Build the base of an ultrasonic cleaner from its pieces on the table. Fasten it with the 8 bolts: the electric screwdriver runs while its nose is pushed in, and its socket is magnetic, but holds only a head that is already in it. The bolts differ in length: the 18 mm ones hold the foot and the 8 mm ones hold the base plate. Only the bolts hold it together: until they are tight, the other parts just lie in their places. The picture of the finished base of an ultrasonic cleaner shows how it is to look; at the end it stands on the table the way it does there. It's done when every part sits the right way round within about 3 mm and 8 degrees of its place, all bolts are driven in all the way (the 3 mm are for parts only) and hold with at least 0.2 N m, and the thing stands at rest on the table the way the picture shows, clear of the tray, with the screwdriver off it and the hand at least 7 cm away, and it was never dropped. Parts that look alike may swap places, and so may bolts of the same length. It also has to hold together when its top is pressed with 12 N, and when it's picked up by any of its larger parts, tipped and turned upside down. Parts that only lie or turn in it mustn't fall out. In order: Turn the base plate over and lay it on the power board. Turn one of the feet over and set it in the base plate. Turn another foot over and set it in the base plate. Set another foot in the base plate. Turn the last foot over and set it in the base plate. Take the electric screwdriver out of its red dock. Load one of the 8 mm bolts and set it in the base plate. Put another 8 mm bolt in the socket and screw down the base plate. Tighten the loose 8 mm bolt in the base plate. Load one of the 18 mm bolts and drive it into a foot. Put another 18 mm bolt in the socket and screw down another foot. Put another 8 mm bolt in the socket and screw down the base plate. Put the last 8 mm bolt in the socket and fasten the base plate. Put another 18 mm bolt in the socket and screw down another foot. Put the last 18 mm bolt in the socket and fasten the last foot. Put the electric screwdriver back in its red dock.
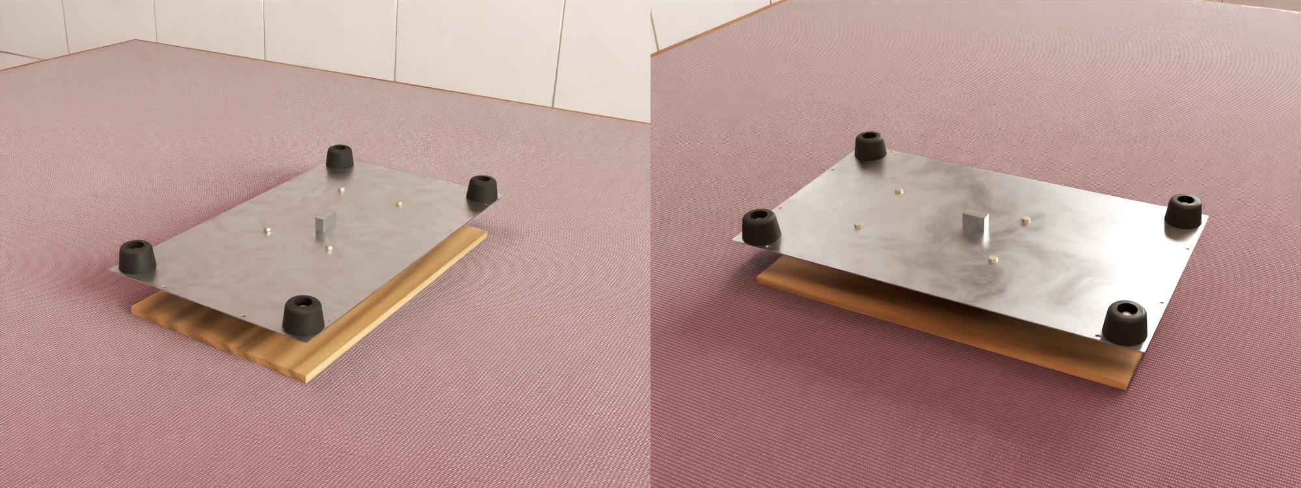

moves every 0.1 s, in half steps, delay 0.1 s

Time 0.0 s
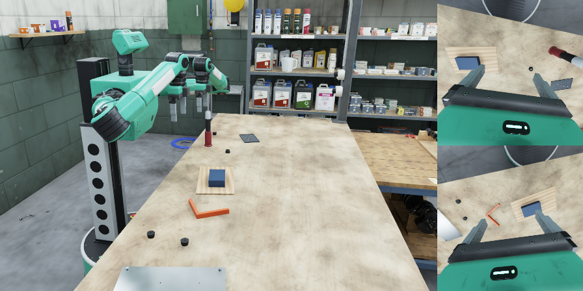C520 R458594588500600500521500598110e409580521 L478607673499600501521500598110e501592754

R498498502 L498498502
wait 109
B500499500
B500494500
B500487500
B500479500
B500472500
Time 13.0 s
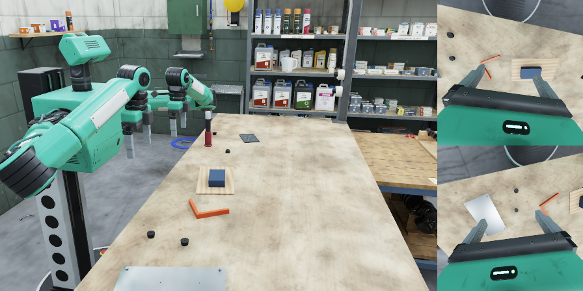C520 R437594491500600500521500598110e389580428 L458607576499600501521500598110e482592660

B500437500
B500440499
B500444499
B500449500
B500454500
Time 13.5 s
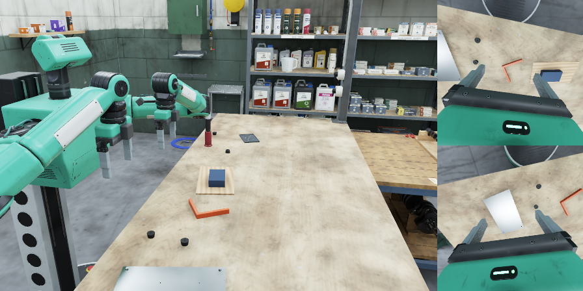C520 R431594459500600500521500598110e382580395 L451607544499600501521500598110e475592627

B500461500
B500468500
B500475500
B500482500
B500489500
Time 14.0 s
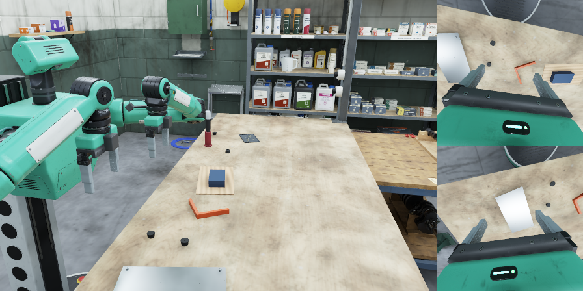C520 R427594441500600500521500598110e378580375 L447607526499600501521500598110e471592608

hold
hold
hold
hold
hold
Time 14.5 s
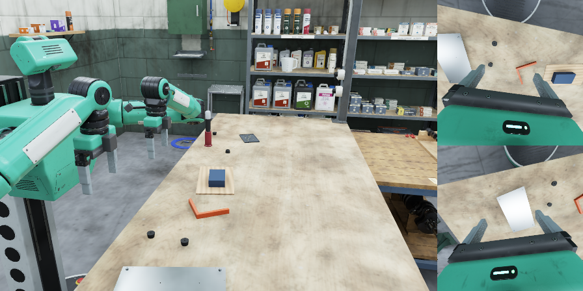C520 R426594440500600500521500598110e378580372 L447607525499600500521500598110e470592605

hold
hold
hold
hold
hold
hold
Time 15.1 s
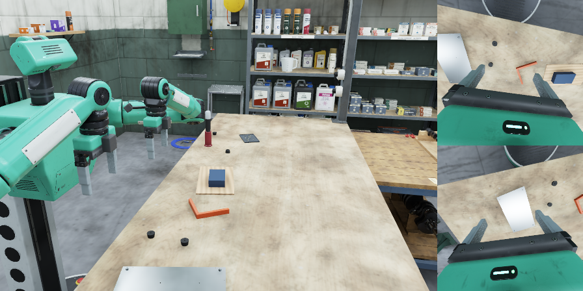C520 R426594440500600500521500598110e377580372 L447607524499600501521500598110e470592605

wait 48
R500500502500502502500 L500502498500502498500
R500504500500506504500 L501508492502508498500e500490498
R502510496501512510500 L506520481502514496500e501480492
R505516492503520514500 L509530469503520494460e501474486
R507522489502524518500e504506502 L514542459505526492460e503470476
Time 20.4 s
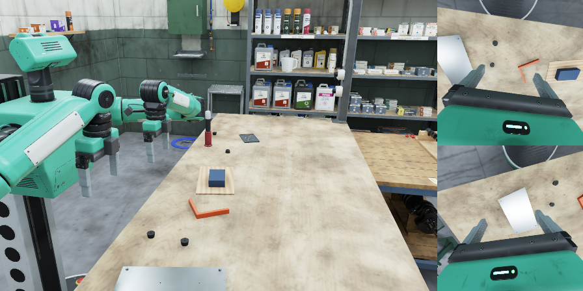C520 R427596439494600501528501596110e377579372 L448611521501600502528498596110e470589604

R509520489502526520500 L517544452507532491460e501458470
R509522489502528522500e506500503 L517546450507534491460e500456462
R511522489504530523500 L520546446505534490470e498454458
R511522489502530522500e504498500 L520548446505532490500e499474452
R507524489502530522500 L518550446505532490500
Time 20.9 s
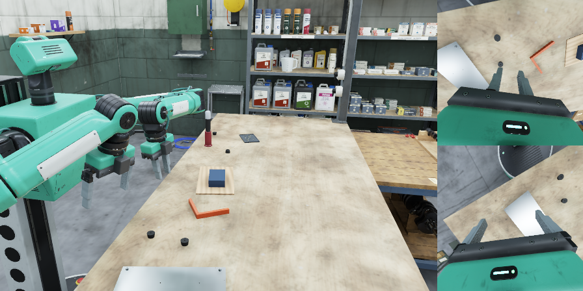C520 R430603435475597508551506586110e378580373 L453624507510599507555488583034e471578594

R509522489502530522500e504498500 L520546448505534490500
R509522489504528523500e502490502 L521544450507534491500
R509522491502528522500e502486502 L522544448507534491500
R509524491502528522500e502490502 L520546446505534490500
R511522491502530520500 L520544444505534490500
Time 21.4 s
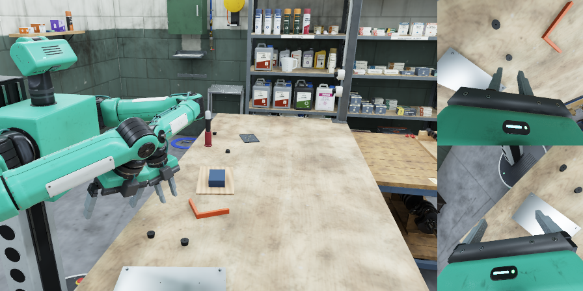C520 R433609432458589518570518569110e379579373 L460636492521597509576478561034e471581579

R509522489502530520500 L518550446505532490500
R511522489504528523500 L518546446505532488500
R513522491504528523500 L518546446505534488500
R513524493502530522500 L518546446505534490500
R513524493502530522500 L520546448507534491500
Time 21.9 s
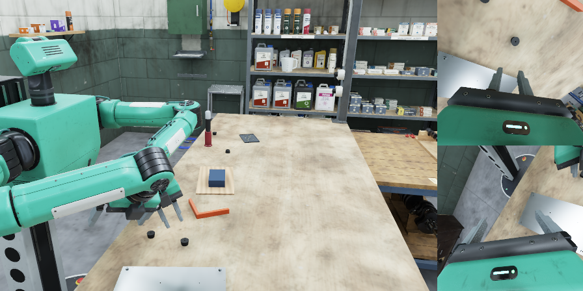C520 R437616428448578534581533549110e380581373 L465650477532595507589468533034e468586565

R513524491502528522500e510508503 L520544446507534491500
R513522491502528522500 L518546444505532490500
R515522492502530522500 L515546451503528492500
R515524492504530523500 L510544463503524492500
R515522492504528523500 L506540479503516494500
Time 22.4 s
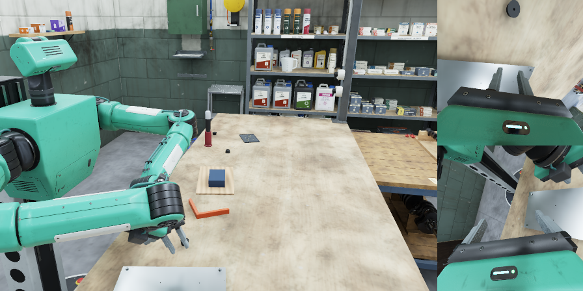C520 R441623425444565550582550527110e382584374 L470663463540592502591460505034e465591553

R515520494502528522500 L501534488500510498500
R515520494502530522500 L500524498
R513522491502530522500 L498516504
R515522490502530522500 L498508504
R517520492502528522500
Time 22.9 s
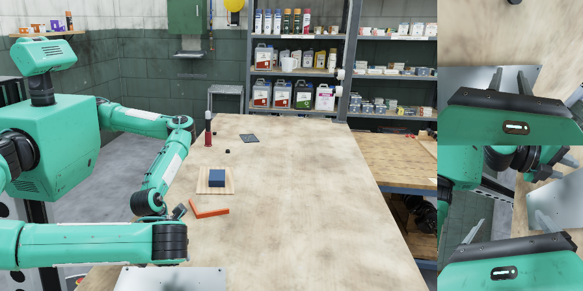C520 R445629422447552567574567507110e383588374 L471670460541591500591459499034e463596550

R519520494504528521500e510510503
R521522494504530521500
R519522494502530522500
R519522492501530524500
R519520490502530522500
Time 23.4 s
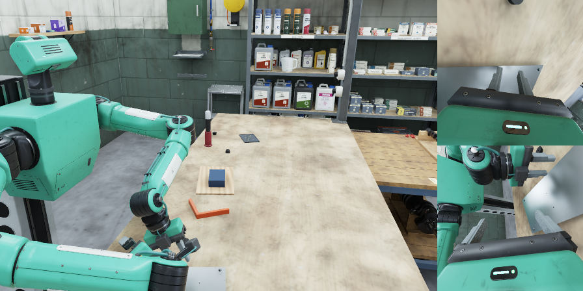C520 R451636420457540581558581491110e383592374 L471671460541591500591459499034e463596550

R519522490502530522500
R517522490502528522500
R519522490504528523500
R519524490504530523500
R519524490502530522500
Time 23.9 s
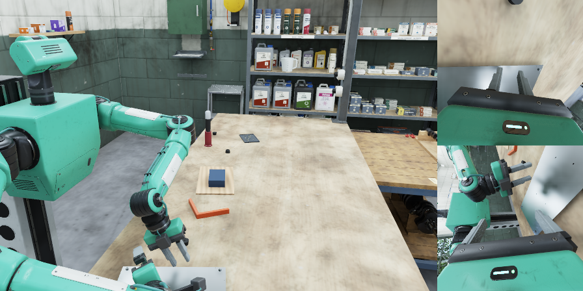C520 R457643416475529592532592479110e383597374 L471670460541591500591459499034e463596550

R517522488502530522500
R518522486502528520500
R519524488502528520500
R519524494502526520500
R514528501502522516500
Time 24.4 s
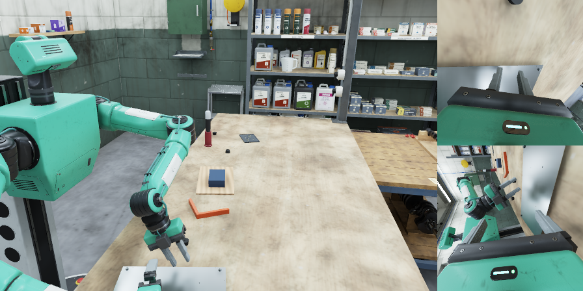C520 R463649413493525597509597476110e381599374 L471670460541591500591459499034e463596550

R509530507501516510500
R504528515499510506500
R502528520
R500522518
R499514514
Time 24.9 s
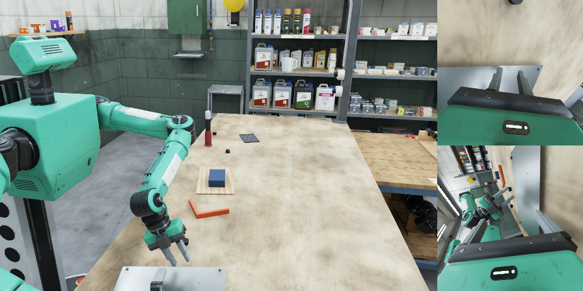C520 R465658415501524597499597476110e380603374 L471670460541591500591459499034e463596550

R499506508
hold
hold
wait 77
R498500504 L498504502
R497502506 L498510502
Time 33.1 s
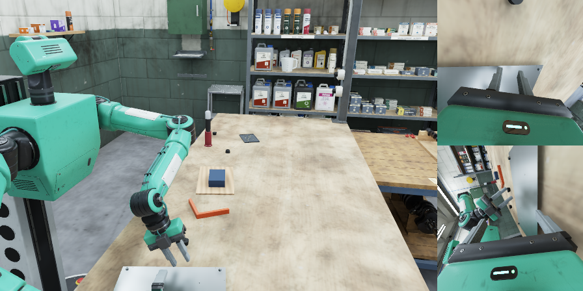C520 R465659416501524597500597476110e381604374 L471670460541591500591459499034e463596550

R497504506 L498514502
R497506506 L498512502
R497508506 L498512502
R497508506 L498510502
R497508506 L498508502
